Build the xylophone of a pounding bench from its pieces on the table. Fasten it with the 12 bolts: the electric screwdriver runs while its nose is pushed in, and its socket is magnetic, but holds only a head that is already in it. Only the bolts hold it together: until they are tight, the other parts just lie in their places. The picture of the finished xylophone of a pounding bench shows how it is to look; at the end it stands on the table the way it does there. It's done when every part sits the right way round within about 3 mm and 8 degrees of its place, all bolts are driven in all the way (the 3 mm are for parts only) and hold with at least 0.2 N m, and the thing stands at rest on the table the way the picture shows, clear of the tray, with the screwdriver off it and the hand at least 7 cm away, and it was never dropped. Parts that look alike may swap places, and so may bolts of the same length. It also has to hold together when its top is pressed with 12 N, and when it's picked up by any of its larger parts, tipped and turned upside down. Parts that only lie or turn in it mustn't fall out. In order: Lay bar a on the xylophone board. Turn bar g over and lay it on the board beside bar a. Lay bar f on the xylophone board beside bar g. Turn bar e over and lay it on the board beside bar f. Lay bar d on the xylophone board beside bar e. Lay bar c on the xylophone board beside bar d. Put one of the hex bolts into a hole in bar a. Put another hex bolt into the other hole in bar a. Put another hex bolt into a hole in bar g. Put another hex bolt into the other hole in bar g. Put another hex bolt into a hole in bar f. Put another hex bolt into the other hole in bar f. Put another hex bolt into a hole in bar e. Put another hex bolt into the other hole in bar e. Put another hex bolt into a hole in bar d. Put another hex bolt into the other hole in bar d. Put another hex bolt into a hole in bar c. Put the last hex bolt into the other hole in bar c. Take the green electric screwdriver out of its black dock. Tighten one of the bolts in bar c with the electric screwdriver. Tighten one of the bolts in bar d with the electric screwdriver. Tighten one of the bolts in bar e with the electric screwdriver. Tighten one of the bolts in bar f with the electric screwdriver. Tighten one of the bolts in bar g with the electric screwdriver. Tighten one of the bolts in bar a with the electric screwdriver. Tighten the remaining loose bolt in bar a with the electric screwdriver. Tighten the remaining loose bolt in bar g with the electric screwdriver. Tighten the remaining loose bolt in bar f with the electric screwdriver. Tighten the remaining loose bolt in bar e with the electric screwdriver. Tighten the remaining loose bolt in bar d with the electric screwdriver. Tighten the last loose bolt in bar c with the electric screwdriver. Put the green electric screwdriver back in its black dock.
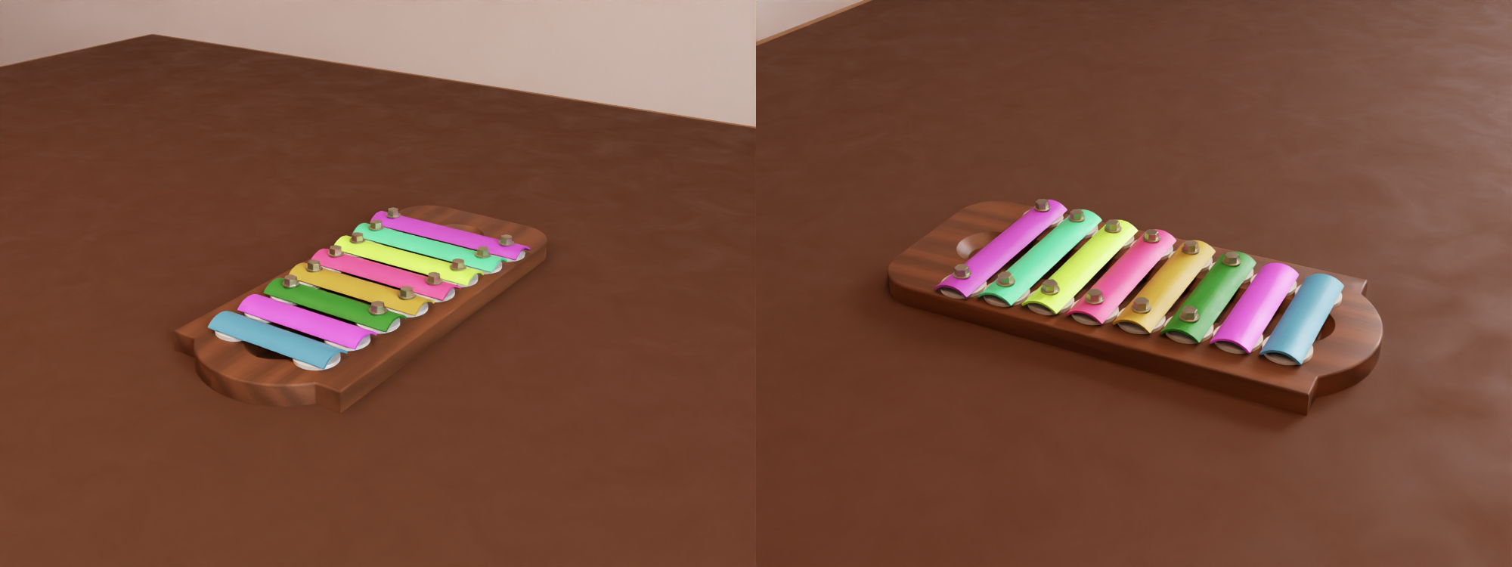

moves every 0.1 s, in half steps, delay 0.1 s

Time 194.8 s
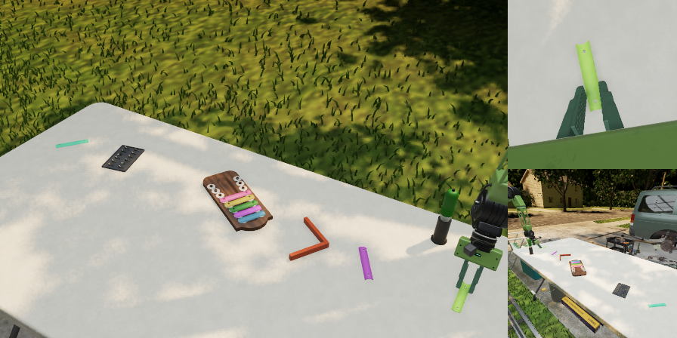C536 R643780493473587459416499554022e691612519

R501476502502498501500
R499472502510494503500
R498472501517490505500
R495466503524484504500
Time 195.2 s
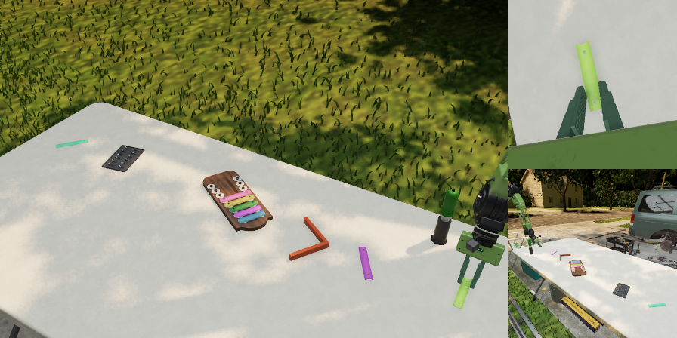C536 R642774494473589464414494550022e694606517

R489466509529482506500
R482470520531484507500
R477476525533484507500
R472480527533484507500
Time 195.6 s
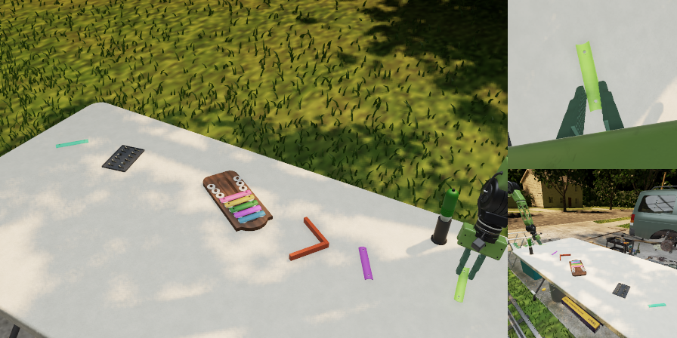C536 R639767498472594482409480535022e698598511

R469482529533484507500
R466482532534484505500
R466482532534484503500
R466484532536484504500
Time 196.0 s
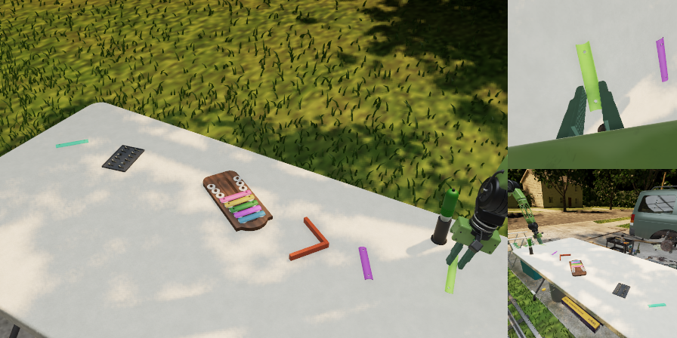C536 R633763503470595499406470519022e699596508

R466484532535486501500
R464484532535488501500
R464484532535488499500
R466482532537488500500
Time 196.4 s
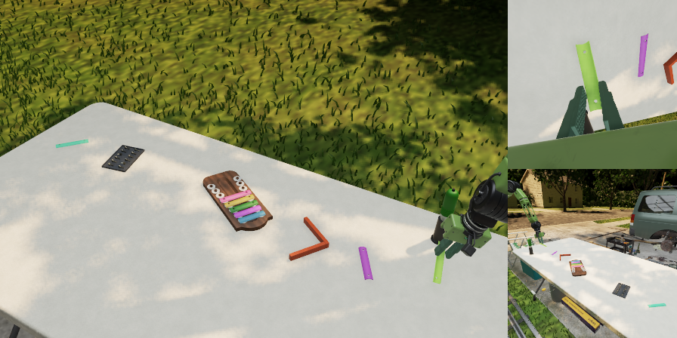C536 R625759512468592523406467498022e699597503

R466482534537488500500
R465482536536488498500
R465484536537490496500
R464486534537492496500
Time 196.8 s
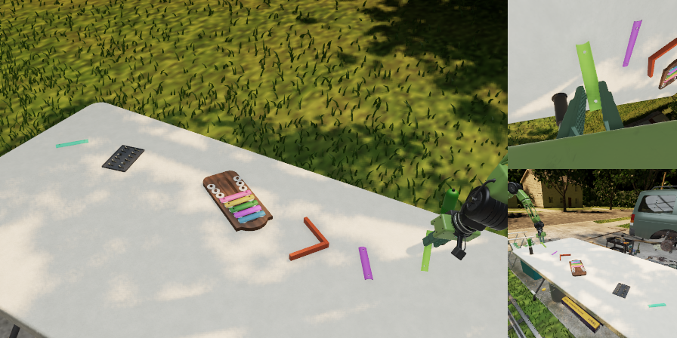C536 R618755518467585542406471483022e698600500

R464486534537494496500
R463482537538494496500
R463482537539494494500
R463486535537496494500
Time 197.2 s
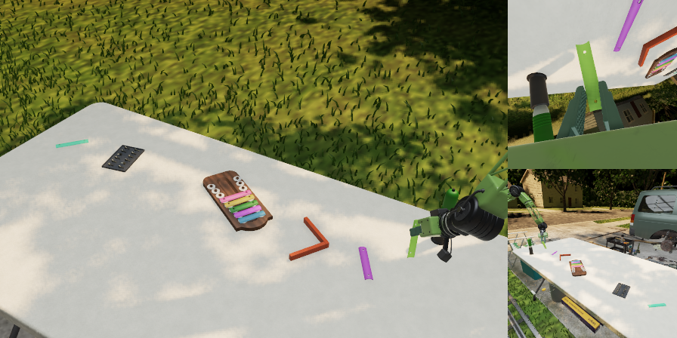C536 R609751527468570564406484470022e694609496

R465486536535498493500
R468488533533500495500
R474490526528502495500
R482492520522502496500
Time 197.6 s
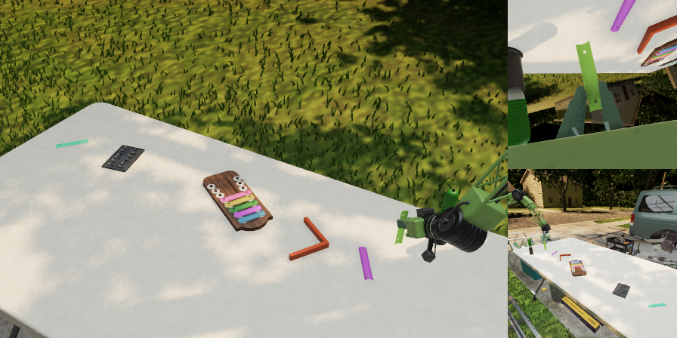C536 R603748533470556577406495468022e691617495

R488492513513502497500
R494496507
hold
hold
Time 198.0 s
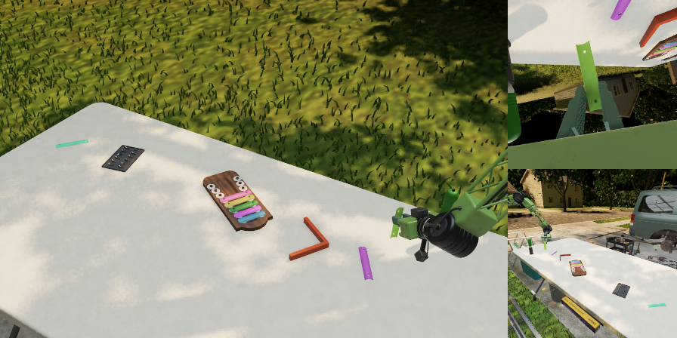C536 R601747536472550582405499468022e689623494

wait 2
B505497502
B515491505
B526485508
B535480510
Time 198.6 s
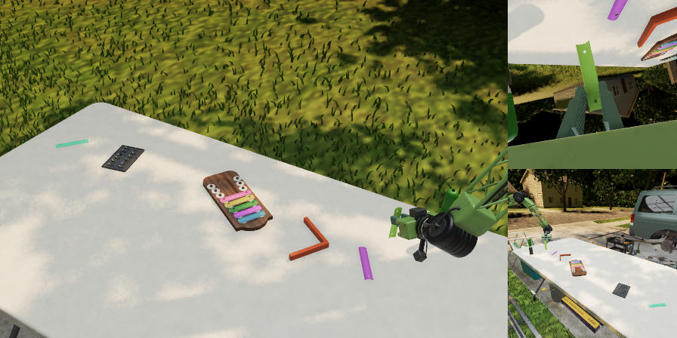C536 R598746536472550582405499468022e687623495

B543475513
B548471515
B552468517
B554467517
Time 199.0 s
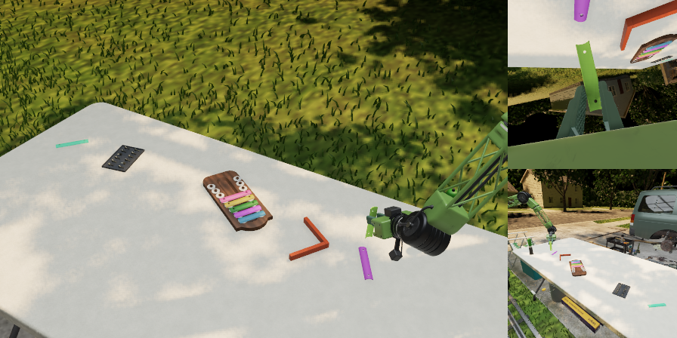C536 R579747536469550581407499464022e670623499

B553466517
B550467516
B545469515
B539472514
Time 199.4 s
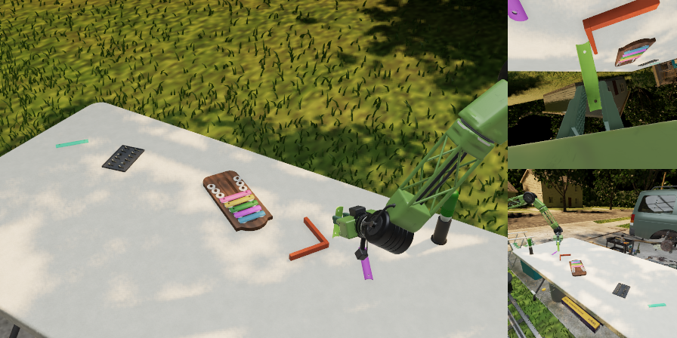C536 R555747536465550579409499459022e647623503

B532477511
B524482508
B515489505
hold
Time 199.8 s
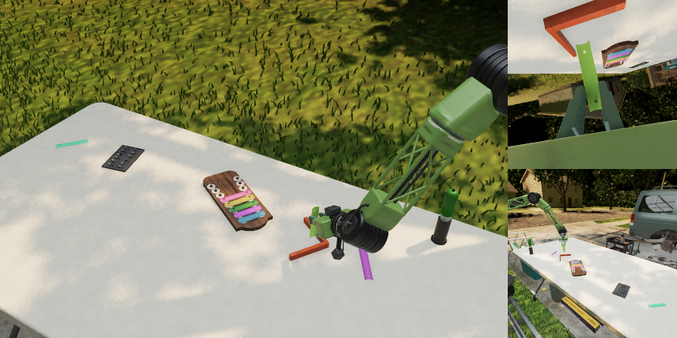C536 R540747536462550578410499456022e633623507

hold
hold
hold
hold
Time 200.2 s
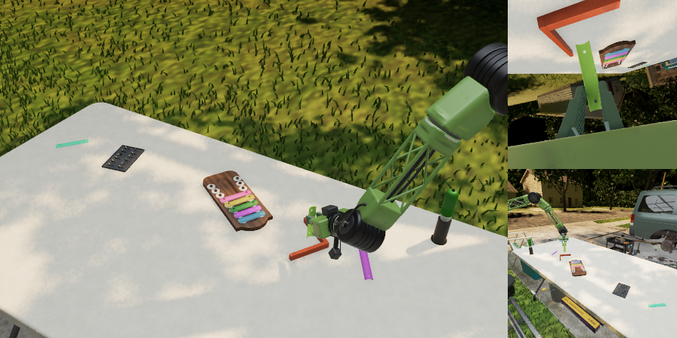C536 R539747536461550577410499456022e632623507

hold
hold
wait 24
R499506502
R501516504
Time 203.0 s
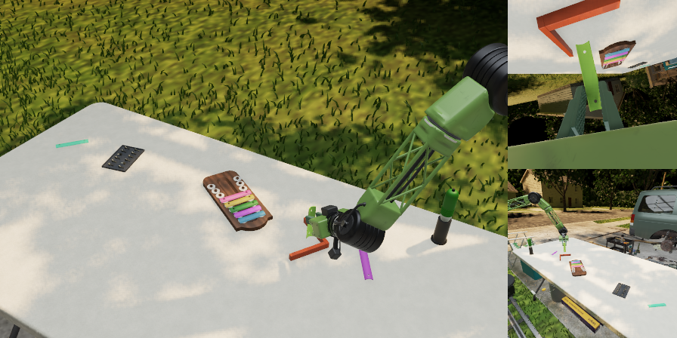C536 R539747536461550578410499456022e632623507

R502522507
R504524507
R503522505
R501516502
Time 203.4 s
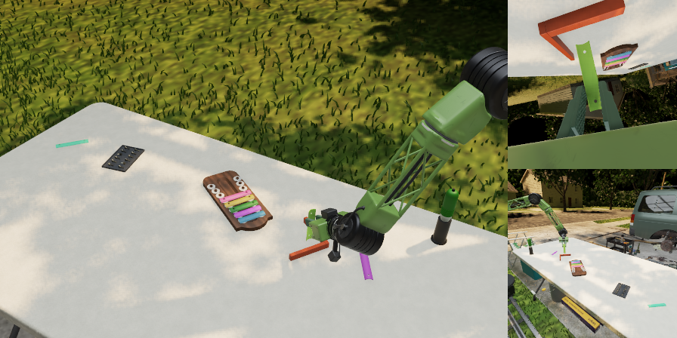C536 R539752538461550578410499456022e631627507

R499510502
R499508502
hold
R502502501502500501500
